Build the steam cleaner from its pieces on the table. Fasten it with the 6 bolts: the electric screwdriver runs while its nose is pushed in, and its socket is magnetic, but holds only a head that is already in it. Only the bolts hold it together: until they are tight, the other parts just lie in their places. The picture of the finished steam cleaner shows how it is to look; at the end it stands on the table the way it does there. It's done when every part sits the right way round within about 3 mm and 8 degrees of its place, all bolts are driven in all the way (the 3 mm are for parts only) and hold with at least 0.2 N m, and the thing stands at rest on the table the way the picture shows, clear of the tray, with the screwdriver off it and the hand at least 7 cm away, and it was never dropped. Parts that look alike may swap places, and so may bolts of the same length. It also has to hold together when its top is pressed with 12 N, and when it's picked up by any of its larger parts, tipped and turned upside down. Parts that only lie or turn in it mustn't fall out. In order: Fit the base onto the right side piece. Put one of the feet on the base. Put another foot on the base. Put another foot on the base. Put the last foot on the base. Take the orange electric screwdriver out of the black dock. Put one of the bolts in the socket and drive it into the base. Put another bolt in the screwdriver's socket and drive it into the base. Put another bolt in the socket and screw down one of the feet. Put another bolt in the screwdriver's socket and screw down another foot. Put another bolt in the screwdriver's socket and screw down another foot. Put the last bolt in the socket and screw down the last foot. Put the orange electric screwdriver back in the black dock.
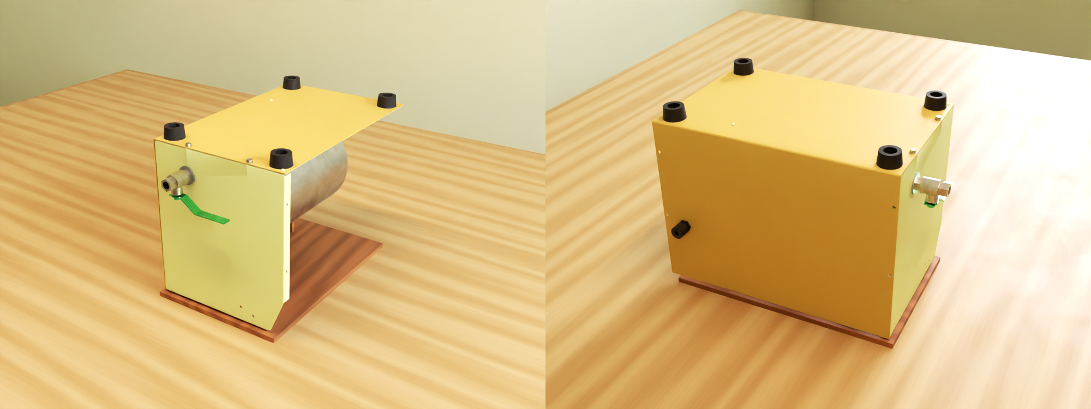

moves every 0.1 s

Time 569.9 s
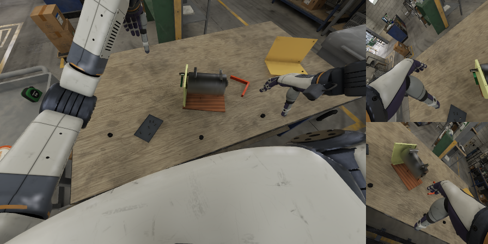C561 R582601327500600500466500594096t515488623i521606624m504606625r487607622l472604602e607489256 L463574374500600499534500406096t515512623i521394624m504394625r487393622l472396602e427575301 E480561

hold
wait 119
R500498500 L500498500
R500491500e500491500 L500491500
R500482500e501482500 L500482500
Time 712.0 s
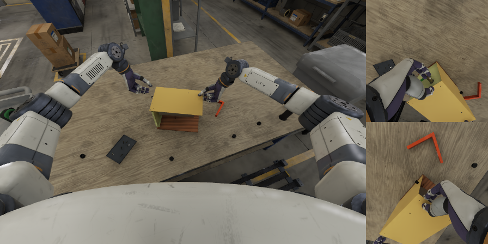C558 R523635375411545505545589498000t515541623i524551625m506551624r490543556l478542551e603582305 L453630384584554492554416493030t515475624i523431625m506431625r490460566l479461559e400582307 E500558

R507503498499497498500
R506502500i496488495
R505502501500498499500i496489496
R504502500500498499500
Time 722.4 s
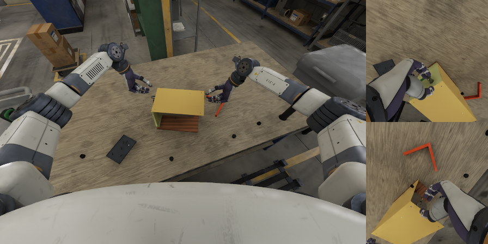C558 R534635374411545497545589502030t515524624i523570625m506569625r490540566l479539559e606581303 L453630384583554492554416493030t515475624i523431625m506431625r490460566l479461559e400582306 E500558

hold
hold
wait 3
R500497500
R501490500
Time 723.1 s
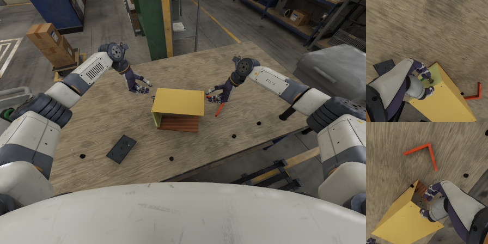C558 R534635374411545497545589502030t515524624i523570625m506569625r490540566l479539559e606581303 L453630384583555492554416493030t515475624i523431625m506431625r490460566l479461559e400582306 E500558

R501481500
R500474500
R500471500
R500473500
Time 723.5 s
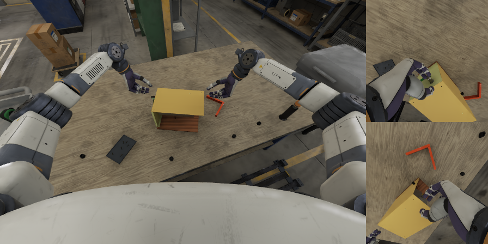C558 R535625374411545497545589502030t515524624i523570625m506569625r490540566l479539559e608578303 L453630384584554492554416493030t515475624i523431625m506431625r490460566l479461559e400582306 E500558

R500478500
R500489500
R500496500
hold
hold
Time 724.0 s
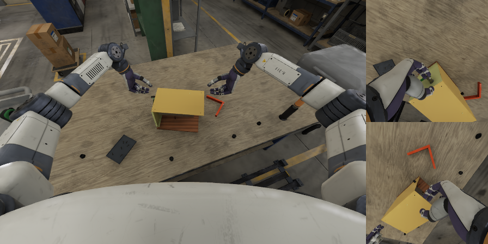C558 R535620374411545497545589502030t515524624i523570625m506569625r490540566l479539559e609575303 L453630384583555492554416493030t515475624i523431625m506431625r490460566l479461559e400582306 E500558

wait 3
R500500501500501500500
R499500503500503501500e501496500
R498498507501507502500
R497497511502511503500e503495499
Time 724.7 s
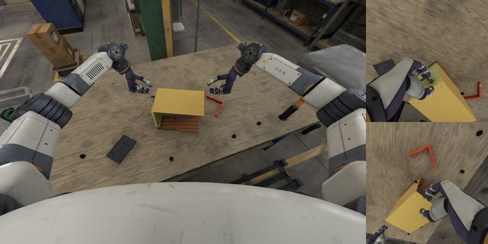C558 R534620376410544503544590500030t515524624i523570625m506569625r490540566l479539559e609575303 L453630384583554492554416493030t515475624i523431625m506431625r490460566l479461559e400582306 E500558

R496495515502516505500
R496493519502520508500e505494498
R497490523502524511500e506492497
R498487525502527514500e507491496
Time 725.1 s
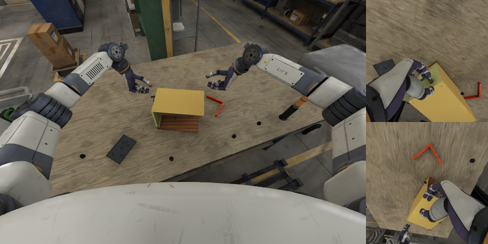C558 R533617385410533530531595491030t515524624i523570625m506569625r490540566l479539559e610572302 L453630384583554492554416493030t515475624i523431625m506431625r490460566l479461559e400582306 E500558

R499484526502530517500e507493495
R501481526501532521500e508492495
R504478525500532525500e509491494
R506476523499531528500e509491494
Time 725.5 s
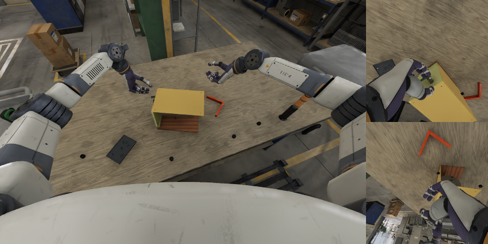C558 R533608397426507567497599485030t515524624i523570625m506569625r490540566l479539559e613569301 L453630384583554492554416493030t515475624i523431625m506431625r490460566l479461559e400583306 E500558

R509473521498531531500e509491494
R511473517497529535500e509492493
R514472513497526537500e509491493
R516472510497523539500
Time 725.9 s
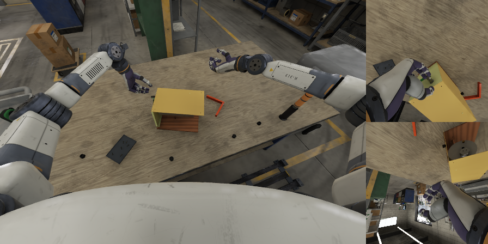C558 R539597404455485588453588491030t515524624i523570625m506569625r490540566l479539559e617565298 L453629384583554492554416493030t515475624i523431625m506431625r490460566l479461559e400582306 E500558

R517473506498519539500
R518473503498516540500e508493492
R518476500498513538500e507491493
R517477497499510536500e506492494
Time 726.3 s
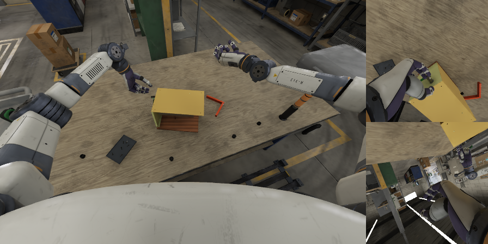C558 R548585406492473596411545505030t515524624i523570625m506569625r490540566l479539559e620562295 L453630384584554492554416493030t515475624i523431625m506431625r490460566l479461559e400582306 E500558

R516481496499507532500e506495494
R515483495500505529500e505496495
R513486496500504525500e504497496
R511488496501502520500e503497497
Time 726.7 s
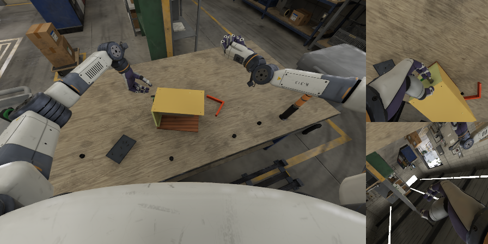C558 R554577404509475596401508512030t515524624i523570625m506569625r490540566l479539559e622559293 L453628384583555492554416493030t515475624i523431625m506431625r490460566l479461559e399582306 E500558

R508491496501501514500 Le501498500
R506494497501501509500
R502498499500501505500
hold
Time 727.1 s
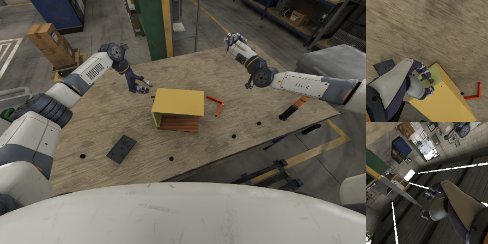C558 R557577403513475596401497513030t515524624i523570625m506569625r490540566l479539559e622559293 L453630384584554492554416493030t515475624i523431625m506431625r490460566l479461559e400583307 E500558

R500499501
hold
hold
hold
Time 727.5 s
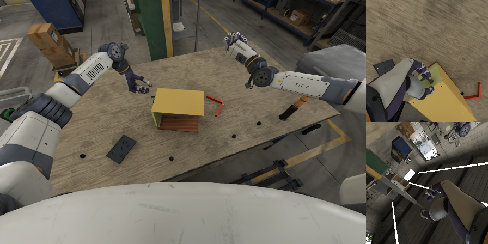C558 R557576403513475596401496513030t515524624i523570625m506569625r490540566l479539559e622559293 L453630384583554492554416493030t515475624i523431625m506431625r490460566l479461559e400582306 E500558

hold
hold
R500499500500500502500
R500498500500501506500
R500497501499503509500e499510500
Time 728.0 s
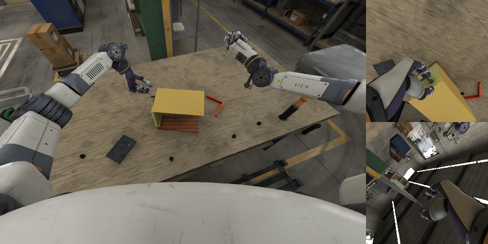C558 R557576403515476596401493513030t515524624i523570625m506569625r490540566l479539559e622560293 L453630384583555492554416493030t515475624i523431625m506431625r490460566l479461559e400582306 E500558

R500496501498504512500
R502496502498505515500e498517500
R505496502497507517500e497520499
R508499501496508520500e497523498
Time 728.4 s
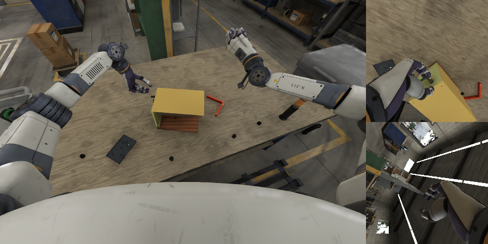C558 R559575404528485595407472522030t515524624i523570625m506569625r490540566l479539559e622566292 L453630384584554492554416493030t515475624i523431625m506431625r490460566l479461559e400583306 E500558

R513501501495510522500e497523497
R517507500493511523500e497526496
R522510499491513525500e497527494
R526516497489514526500e496529491
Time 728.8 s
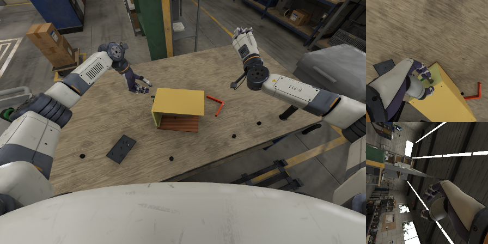C558 R567578404544507589426447541030t515524624i523570625m506569625r490540566l479539559e621575291 L453629384583555492554416493030t515475624i523431625m506431625r490460566l479461559e400582306 E500558

R529523495488515526500e496530489
R531529491486516526500e496530487
R533536487483516526500e496531484
R533540482481516526500e497530481
